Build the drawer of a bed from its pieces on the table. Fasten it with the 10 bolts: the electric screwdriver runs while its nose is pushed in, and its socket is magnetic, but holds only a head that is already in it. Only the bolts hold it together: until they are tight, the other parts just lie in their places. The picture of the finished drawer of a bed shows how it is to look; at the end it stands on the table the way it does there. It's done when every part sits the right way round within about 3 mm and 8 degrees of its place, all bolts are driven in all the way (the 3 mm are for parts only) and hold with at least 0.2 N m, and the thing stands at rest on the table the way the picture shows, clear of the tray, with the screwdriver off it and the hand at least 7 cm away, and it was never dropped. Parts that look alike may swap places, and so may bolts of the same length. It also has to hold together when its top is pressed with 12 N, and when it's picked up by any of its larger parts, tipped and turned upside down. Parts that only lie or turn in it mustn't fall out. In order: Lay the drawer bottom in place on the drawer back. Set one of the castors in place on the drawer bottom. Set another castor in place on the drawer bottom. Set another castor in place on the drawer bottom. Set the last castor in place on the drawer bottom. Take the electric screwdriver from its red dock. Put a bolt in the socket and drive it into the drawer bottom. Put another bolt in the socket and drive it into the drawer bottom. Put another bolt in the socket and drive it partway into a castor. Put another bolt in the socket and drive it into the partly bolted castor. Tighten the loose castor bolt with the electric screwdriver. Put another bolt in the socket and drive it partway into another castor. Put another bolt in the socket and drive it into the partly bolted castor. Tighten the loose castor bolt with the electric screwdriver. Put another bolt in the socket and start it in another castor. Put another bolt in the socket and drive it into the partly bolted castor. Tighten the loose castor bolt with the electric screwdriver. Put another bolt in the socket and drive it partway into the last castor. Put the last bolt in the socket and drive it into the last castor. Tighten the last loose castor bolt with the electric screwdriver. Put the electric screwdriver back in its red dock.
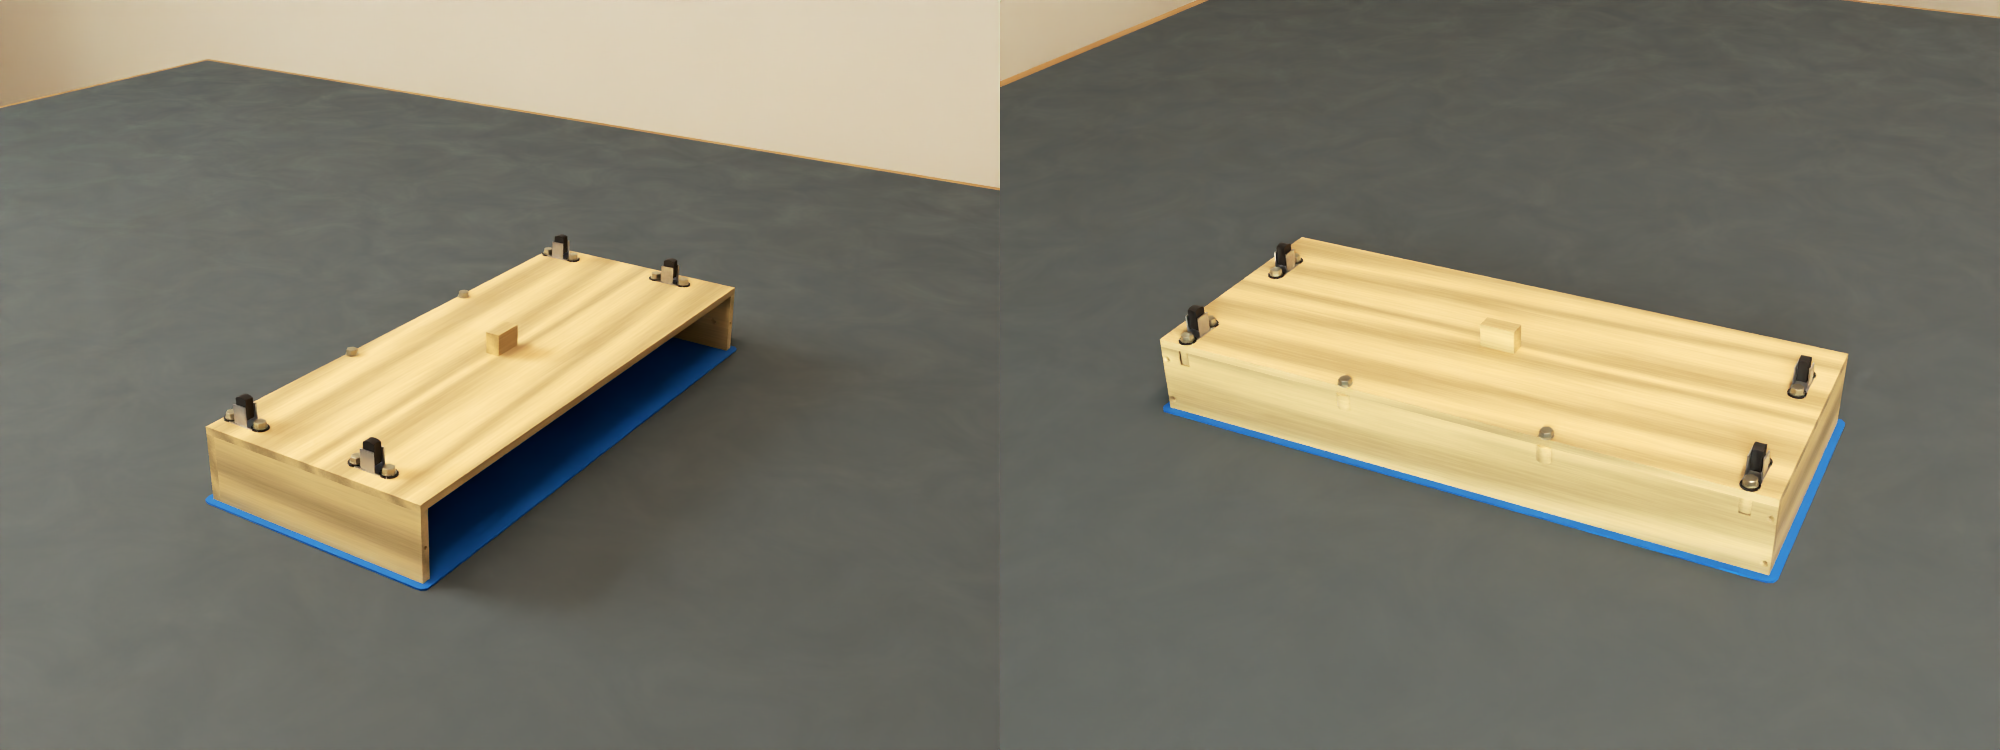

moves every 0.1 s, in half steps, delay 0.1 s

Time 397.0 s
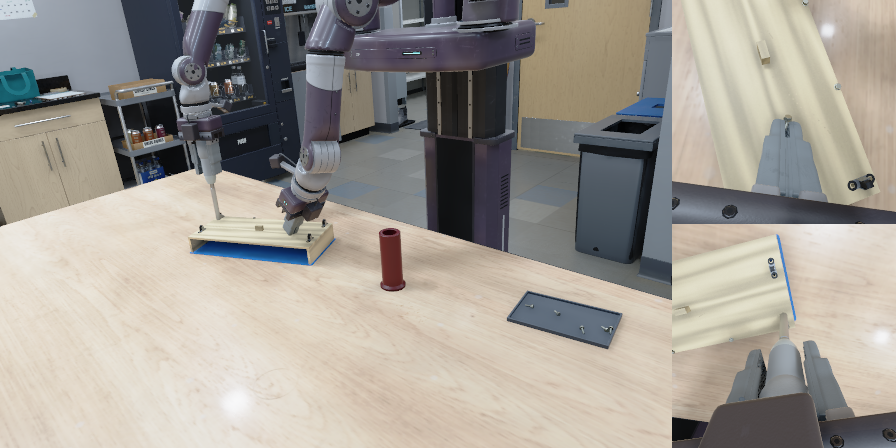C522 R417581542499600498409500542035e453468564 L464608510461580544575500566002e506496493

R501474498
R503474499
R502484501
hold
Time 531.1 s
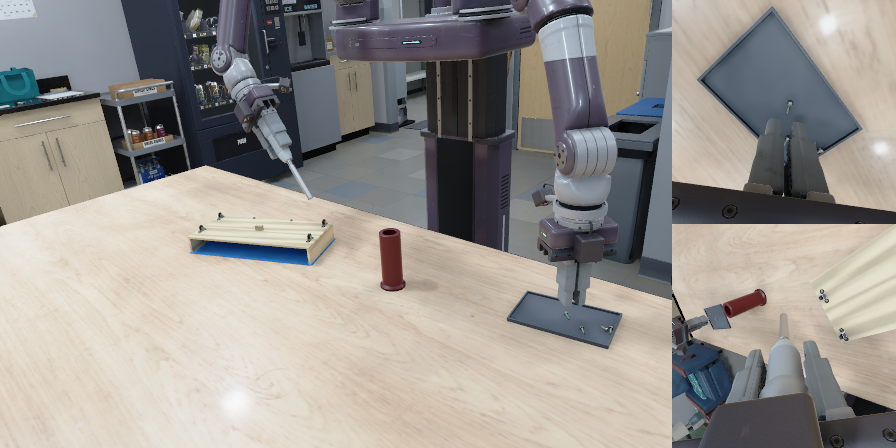C522 R466564510542577451448564556035e464457559 L579611419500600500600500503009e578496459

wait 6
L501502503
L499510502500502500500
L502518501500504500500
L504524500500506500500
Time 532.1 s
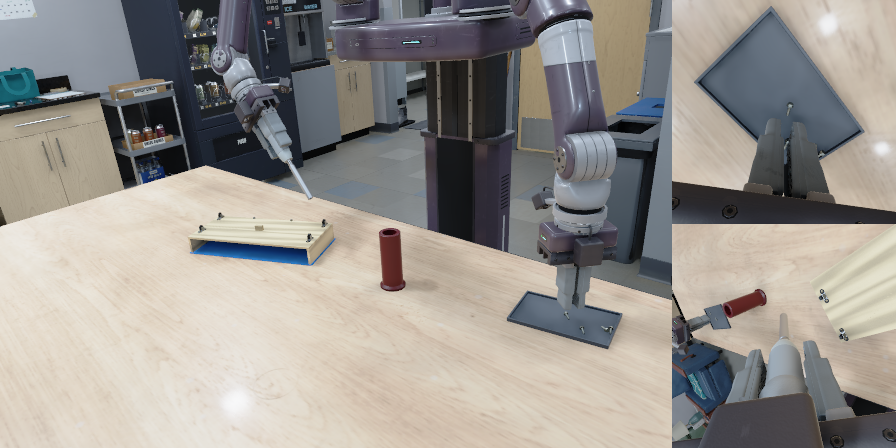C522 R466564510542577451448564556035e464457559 L579613419500600500600500502009e578498459

L504524502
L503518504498502499500
L502514505498502499500
L501512507
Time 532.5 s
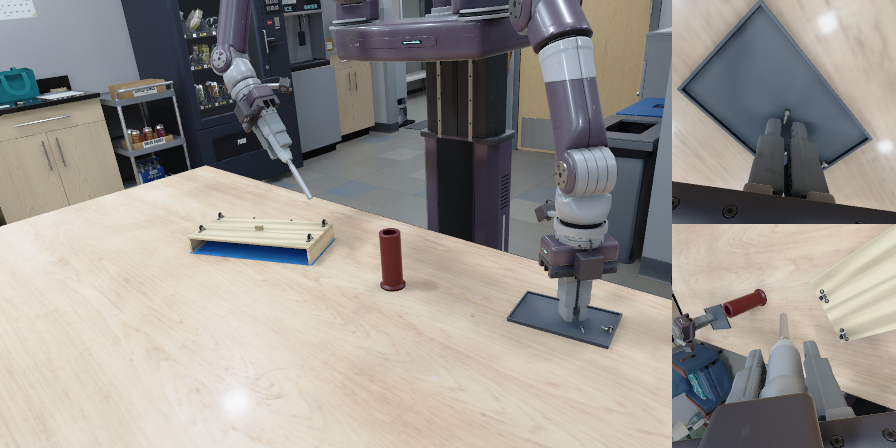C522 R466564510542577451448564556035e464457559 L580618419500600500600500499009e578503459

L500508504
L500504504
hold
L499498502
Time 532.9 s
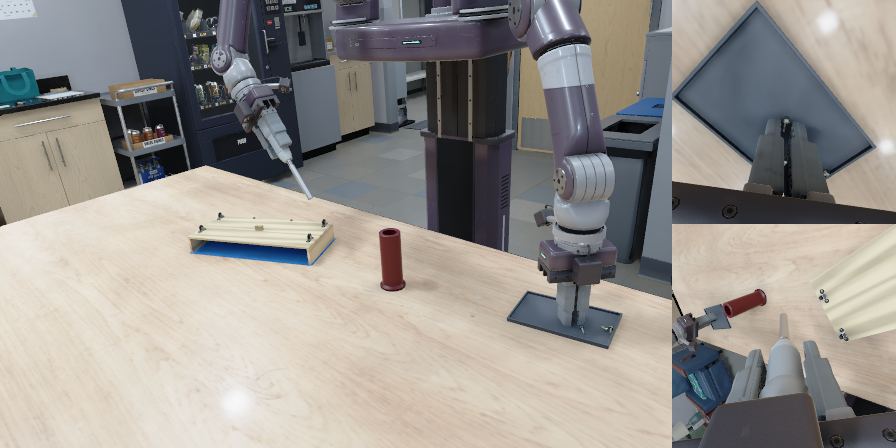C522 R466564510542577451448564556035e464457559 L580620419500600500600500499009e578506460

hold
L501498503
L501498503
hold
hold
hold
L501498503500500500491
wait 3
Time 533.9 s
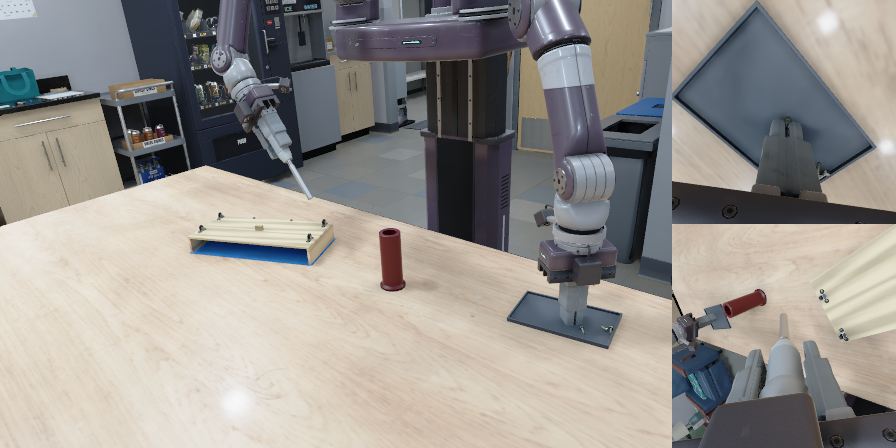C522 R466564510542577451448564556035e464457559 L580620419500600500600500499002e578506460

hold
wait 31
R498496504
R495488506 L499492502
R492480507500502500500 L499484502
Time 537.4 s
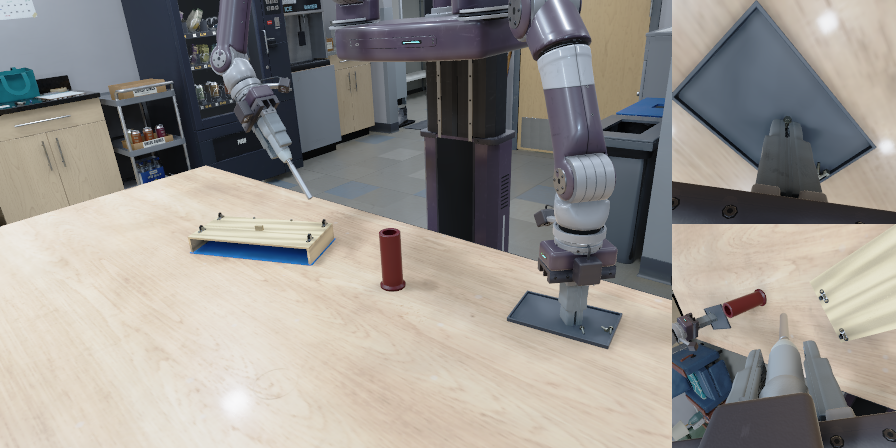C522 R465564510542577451448564556035e464457559 L580620419500600500600500499002e578506460

R492482507 L498468504
R495490506 L497454507
R502498501 L490444511
R506506496 L485440517502498501500
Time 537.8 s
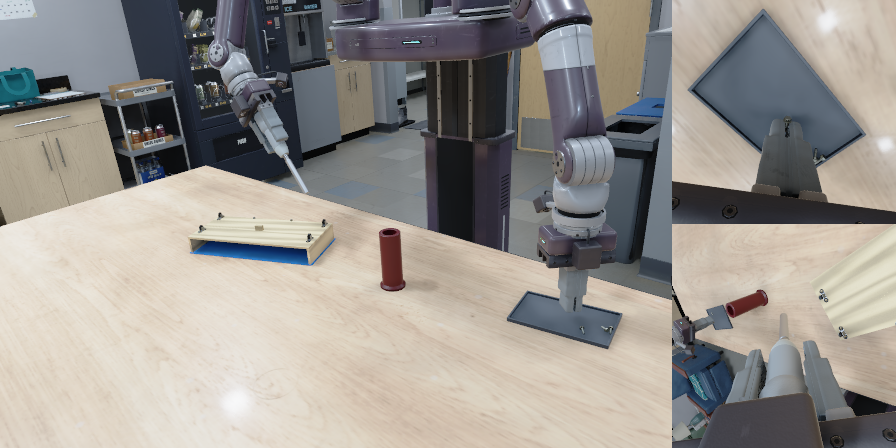C522 R464561511541577451449564557035e464455560 L579613420500600500600500499002e578499459

R507510494 L471442528505494504500
R507510494 L457452540507488508500
L443468551510484511500
L434480560514480513500
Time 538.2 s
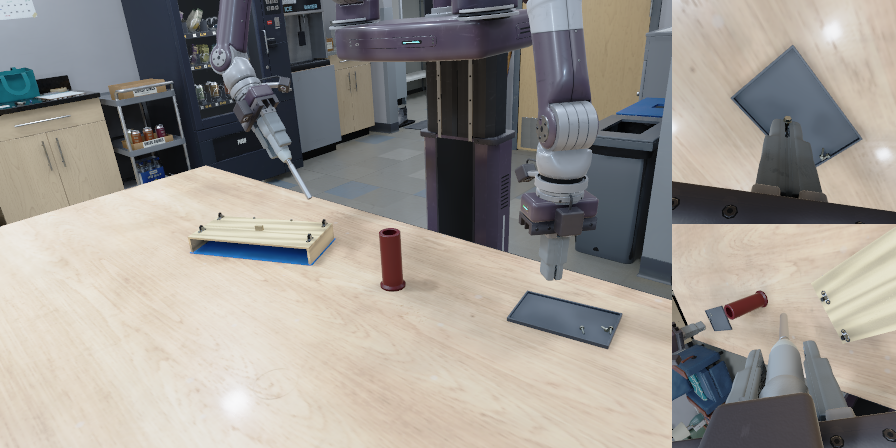C522 R466564509541577451449564557035e464457558 L572602426497600502600503506002e575485460

L426486569516476514500
R501498503499500497500 L420488577516474514500
L421490578517476515500
R500496504500500500500 L426490573517478515500
